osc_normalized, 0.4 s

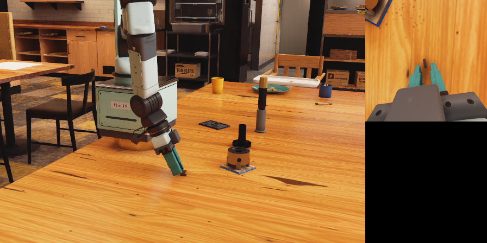R 249 -232 22, 41 9 -91, 22 -98 0, 20. Camera 705 -1314 498, -36 89 -27, 93 38 1

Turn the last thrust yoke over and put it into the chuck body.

[-0.006, 0.004, -0.011, 0.000, 0.000, 0.000, 0.57]
